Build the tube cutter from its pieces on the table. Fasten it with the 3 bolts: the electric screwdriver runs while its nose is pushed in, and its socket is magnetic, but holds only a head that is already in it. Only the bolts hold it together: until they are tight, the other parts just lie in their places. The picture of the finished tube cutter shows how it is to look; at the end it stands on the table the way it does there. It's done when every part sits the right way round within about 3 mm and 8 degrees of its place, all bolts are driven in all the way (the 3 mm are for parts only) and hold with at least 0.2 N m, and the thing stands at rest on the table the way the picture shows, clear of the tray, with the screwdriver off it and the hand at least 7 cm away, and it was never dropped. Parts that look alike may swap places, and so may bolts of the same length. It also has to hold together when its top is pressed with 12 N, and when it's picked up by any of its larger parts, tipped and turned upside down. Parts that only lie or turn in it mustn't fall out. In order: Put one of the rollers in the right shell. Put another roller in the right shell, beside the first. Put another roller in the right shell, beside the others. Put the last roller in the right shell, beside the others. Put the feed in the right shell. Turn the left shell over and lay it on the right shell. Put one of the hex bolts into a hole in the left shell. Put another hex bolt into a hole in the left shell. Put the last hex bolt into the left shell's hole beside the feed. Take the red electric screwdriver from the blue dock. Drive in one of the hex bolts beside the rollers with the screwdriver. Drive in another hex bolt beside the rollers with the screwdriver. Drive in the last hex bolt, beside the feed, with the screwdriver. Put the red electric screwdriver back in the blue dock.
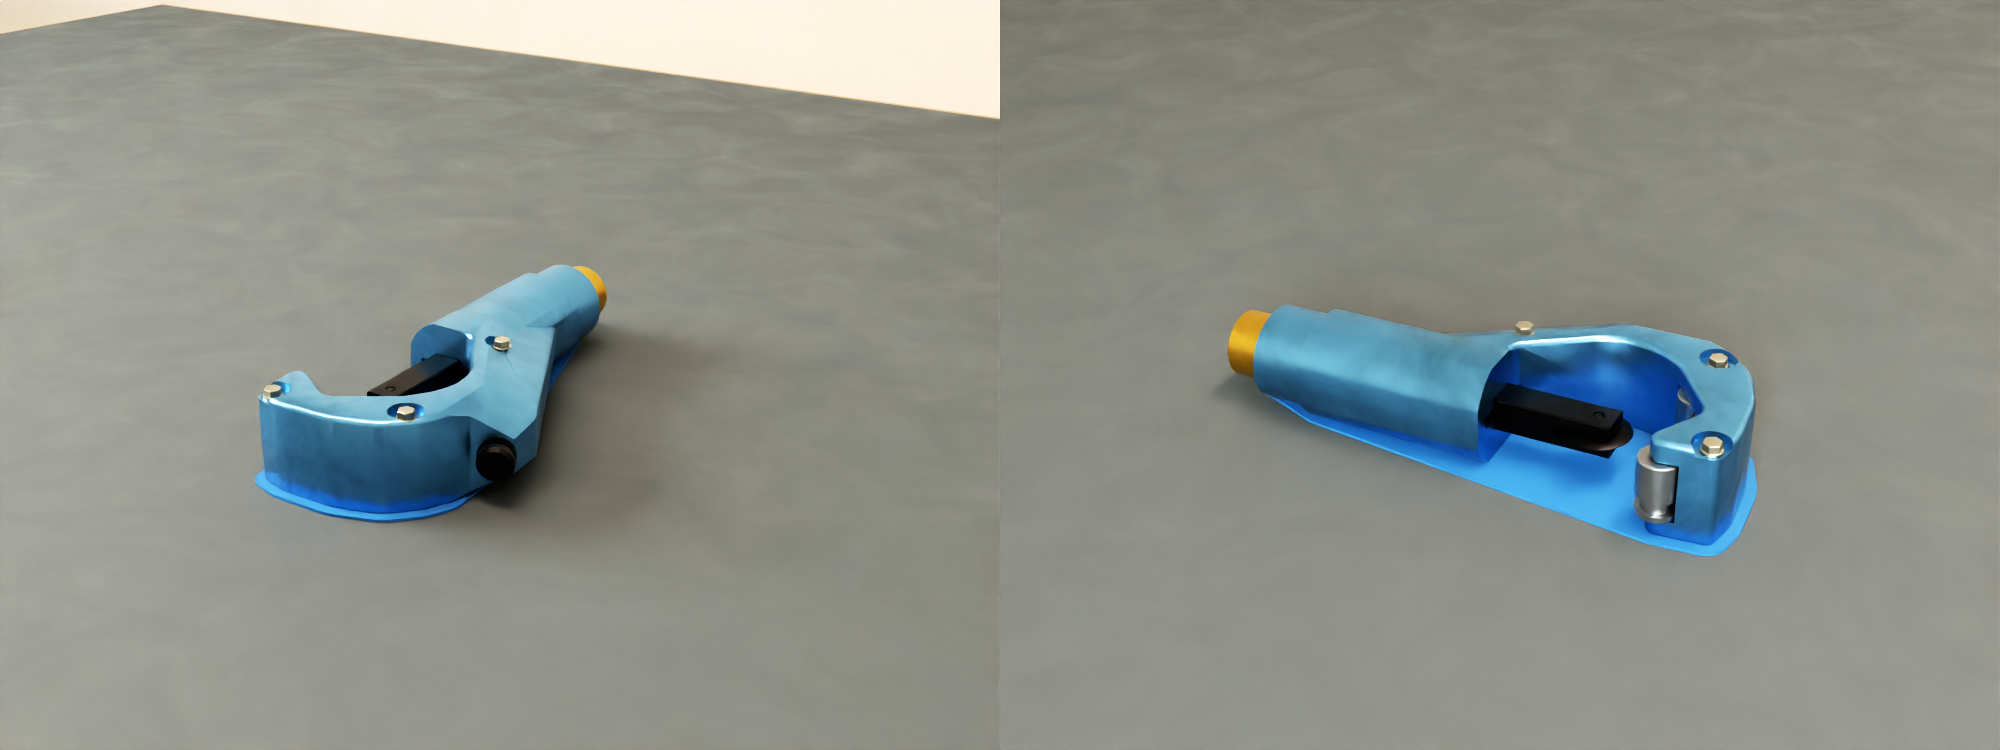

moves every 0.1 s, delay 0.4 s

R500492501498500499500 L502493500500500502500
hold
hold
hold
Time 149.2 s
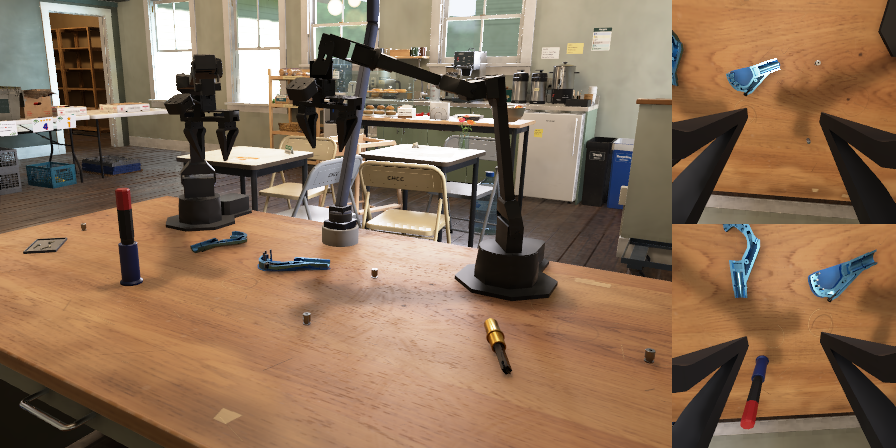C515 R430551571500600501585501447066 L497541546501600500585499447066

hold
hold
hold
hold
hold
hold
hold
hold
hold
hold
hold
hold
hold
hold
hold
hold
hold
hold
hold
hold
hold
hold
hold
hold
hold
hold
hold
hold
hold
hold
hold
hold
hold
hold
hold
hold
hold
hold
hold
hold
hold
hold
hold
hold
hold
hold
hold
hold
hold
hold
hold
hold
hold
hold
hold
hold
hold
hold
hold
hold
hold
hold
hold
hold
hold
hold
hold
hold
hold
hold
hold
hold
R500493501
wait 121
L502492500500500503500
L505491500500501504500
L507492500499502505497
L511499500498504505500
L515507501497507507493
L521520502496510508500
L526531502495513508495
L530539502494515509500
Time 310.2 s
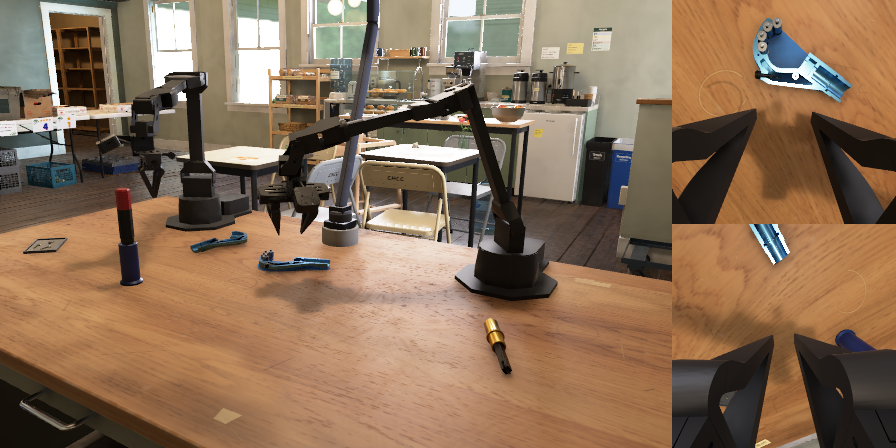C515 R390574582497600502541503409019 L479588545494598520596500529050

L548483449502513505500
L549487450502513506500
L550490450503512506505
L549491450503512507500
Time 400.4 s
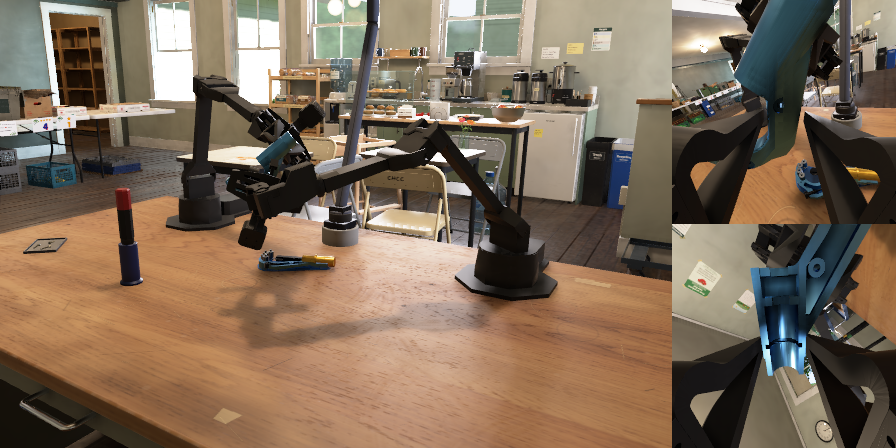C515 R474538540509498400564577504035 L467559544495504600595531503032

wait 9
R499488500498500499514
R499488500498500499512
hold
hold
hold
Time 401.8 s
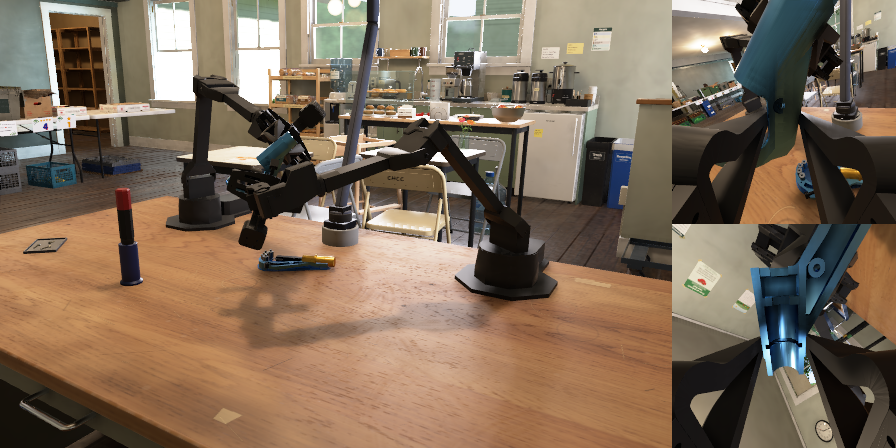C515 R474538540509498400564577504035 L467559544495504600595532504027

hold
hold
hold
hold
L503475503
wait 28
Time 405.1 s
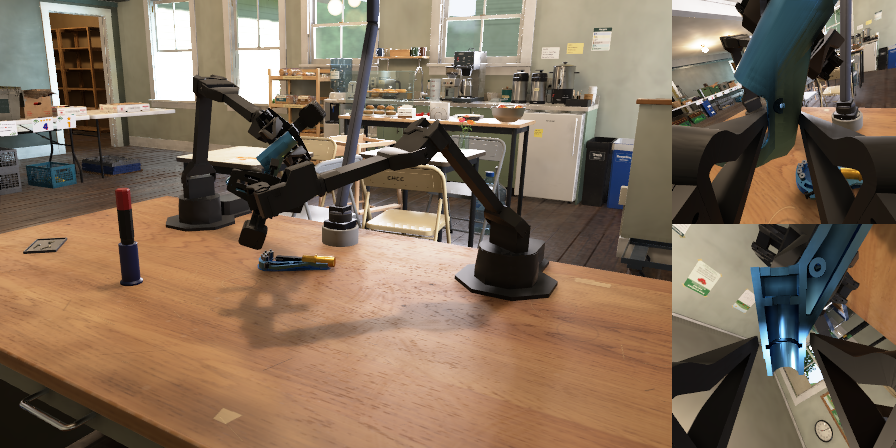C515 R474538540509498400564577504047 L467558544495504600595532504027

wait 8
R498485503497500498500 L502480501500500504500
R496478506496500497500 L501487499500500503500
R495476512 L500490496500500502500
R494476519 L501491494
R493476527 L502493491498501503500
R490477533497501497500 L502496490497502505500
R485481534498503499500 L502498492493504506500
R478486532499506502504 L502502496489506508500
R469491527501509507500 L503505500485509509500
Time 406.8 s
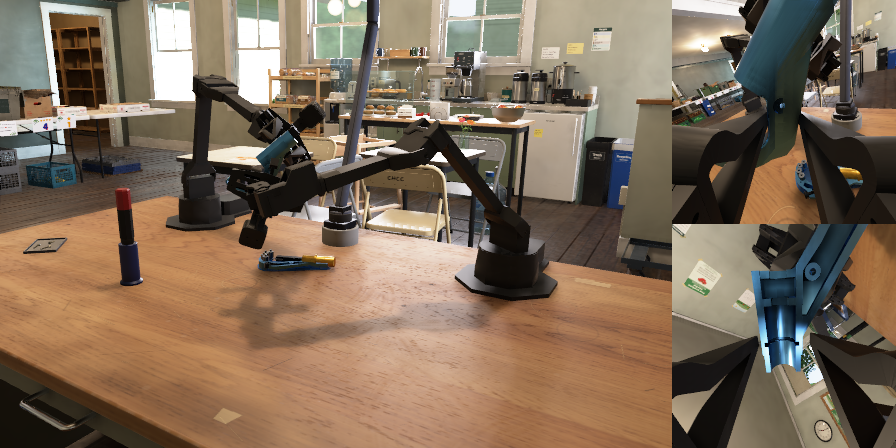C515 R474538542509498400563577504047 L467558544495505600595531504027

R459496522503512510500 L503508503482510511500
R453499519506514512500 L503510506481511511500
R449500518507515513500 L503511507480512511500
R448501518508515514500 L503511506480512511500
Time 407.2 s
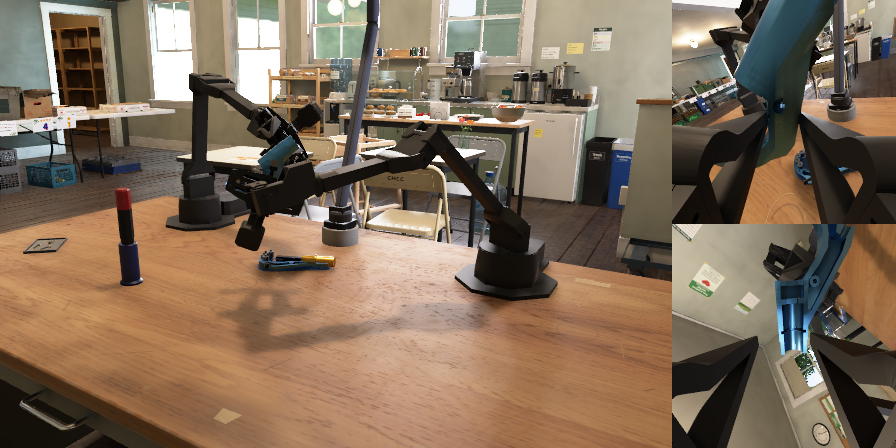C515 R471538551505500400561579503051 L468560541498512599594534497027

R447503518509515514500 L502510506479512511500
R451502517509513512500 L502505506481510511500
R458500515507511509500 L501497506484509511500
R464498513506509507500 L501489505486507512500
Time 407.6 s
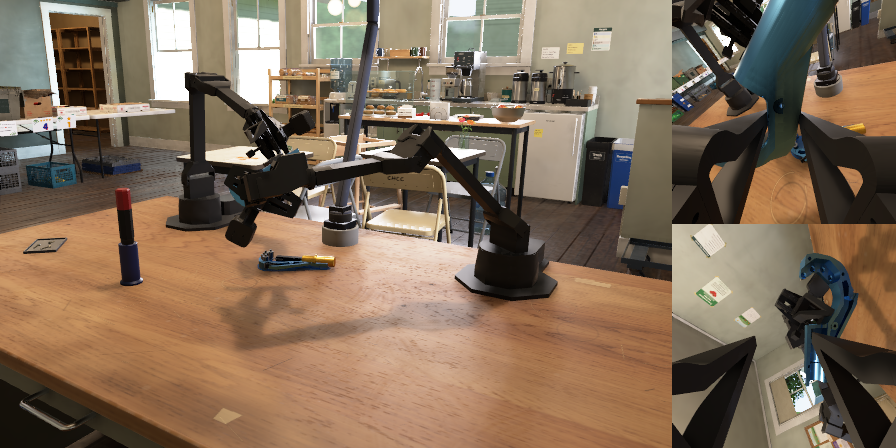C515 R458543556491508401546589503051 L469566542508533594589540479027

R468497512505508506500 L501481504487506513500
R464499513507509507500 L501481504486506513500
R458502516509510509505 L502482505483508514500
R451505518512511511500 L502484506481510515500
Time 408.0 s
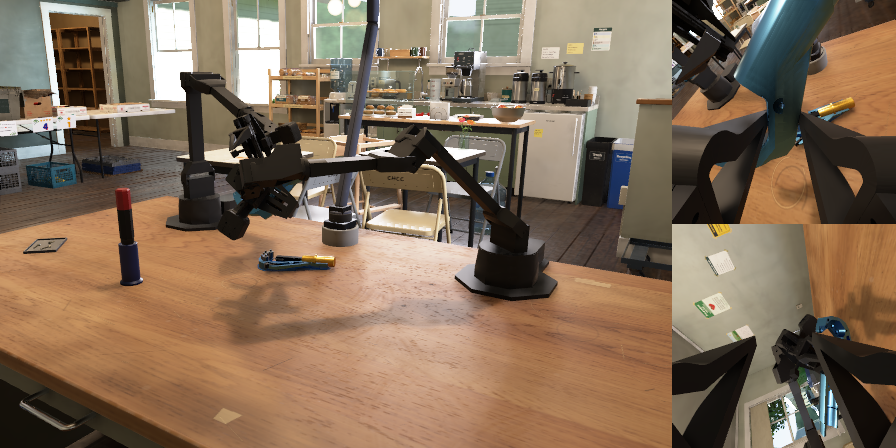C515 R445548560476517404532594508051 L469571544514551585583541462027

R447507521514512511500 L501486506479511516500
R444508521515512511500 L501488506479511516500
R443509520516511510500 L501489506479511515500
R443511519517510510500 L501489506479511515500
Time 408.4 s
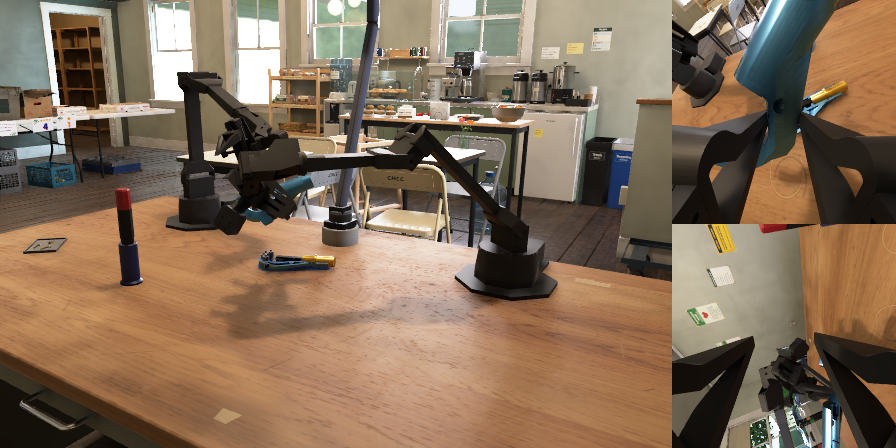C515 R435552563465524409522596517056 L470576544517563576577539450027

R443512519518510509500 L501488506479511515500
R443514520518510508500 L500488506479511515500
R442514521519509507500 L500488506479511515500
R440515521520508506500 L500488506479511515500
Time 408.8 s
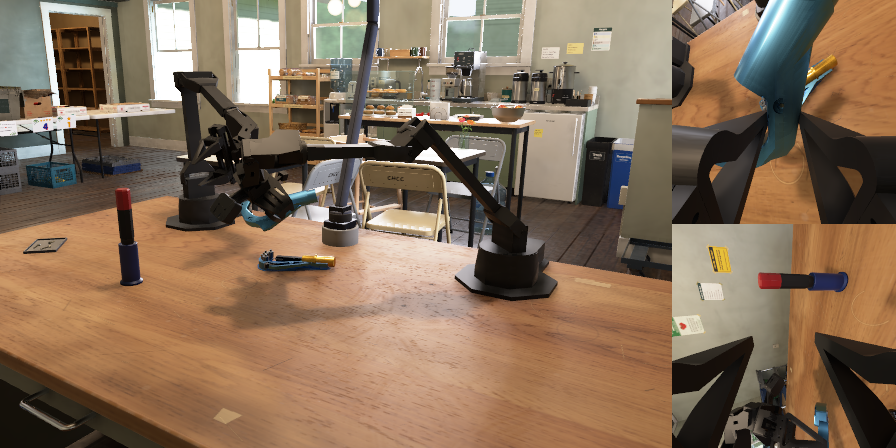C515 R419558568451534420511594533056 L470581545518579558566534433027

R439515521521508504505 L499489505479511515500
R438515521521507503500 L499488505479511516500
R438516522521506502500 L498488505479511516500
R443516521519505501500 L498485505482511515500
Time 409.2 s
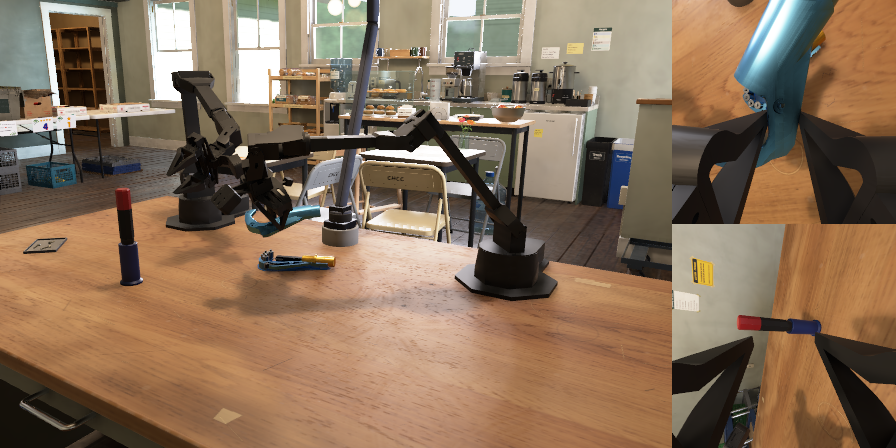C515 R402565574440545434504584554056 L471586547517592537554523419027

R452516519516504499500 L497483505485509513500
R460516516513504499500 L497482503489507511500
R465516514512503499500 L497482502491505510500
R461517513514502498500 L497490502492504509500
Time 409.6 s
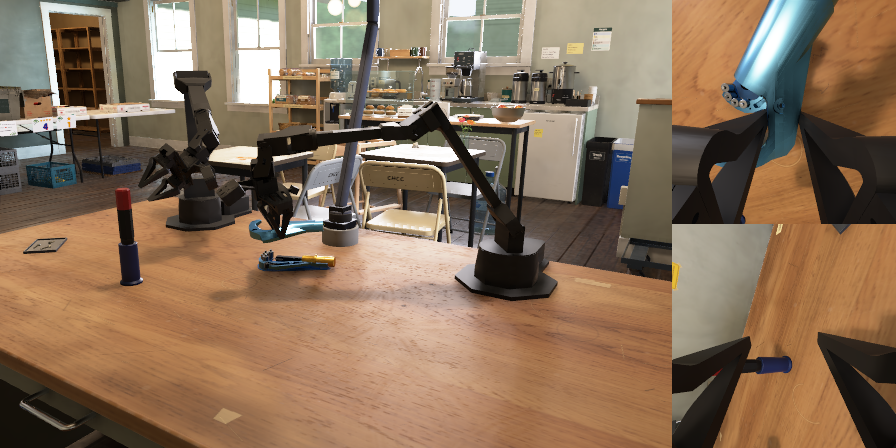C515 R383572580433557452504567574061 L471590548510599514542508410027

R451519513517502497500 L497501503493504507500
R441522516519502495500 L497508503494504505500
R435523518519502493505 L498510502
R433522519518501492500 L499509501
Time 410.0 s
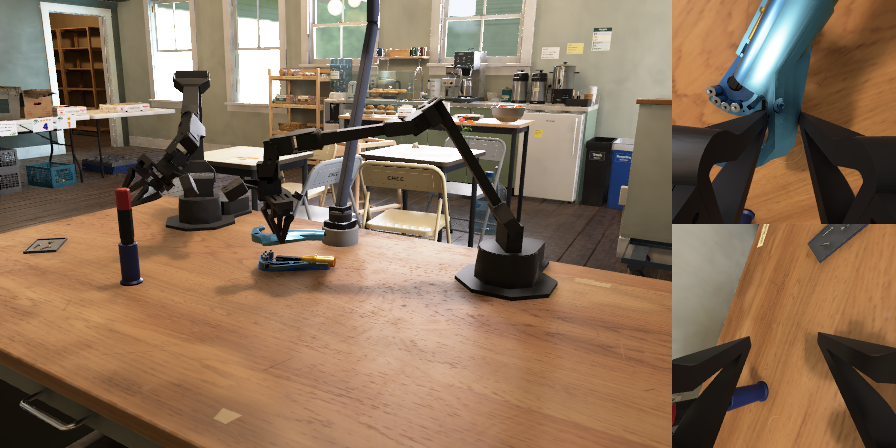C515 R371578585432564464507554584061 L471593548506600500534498406027

R432522520517501491500 L499506501
R431523521515500490500 L499502501500500501500
R431524520514500489500
R431524520512499489500
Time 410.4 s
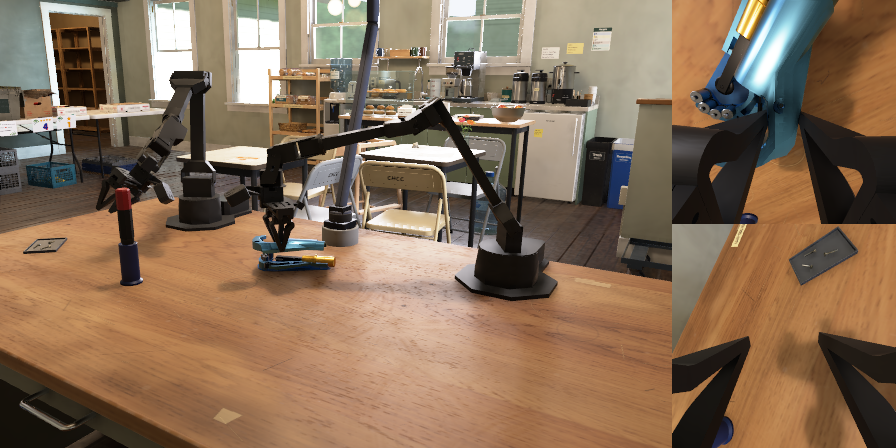C515 R354586590435574481509533594066 L471598549503600494531494405027

R432523520510498489500 L499496501
R436521518508498489500
R443518516506499490500
R455512512503499493500
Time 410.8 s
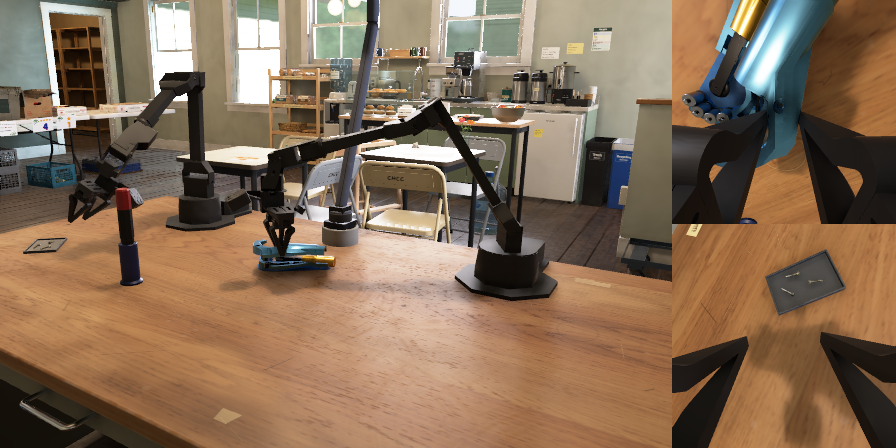C515 R336593597443582494510514598066 L471600549502600494531493405027

R469506507501500496500
R481501503
hold
hold
